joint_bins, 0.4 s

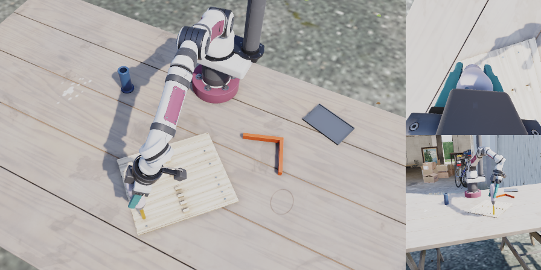R joints -12 54 53 -44 82 60, 560 36 158, 14 -30 -94, -91 -42 0, 36. Camera 862 392 1091, -49 -25 -83, -46 89 0

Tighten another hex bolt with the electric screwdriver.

128 128 128 128 127 129 82
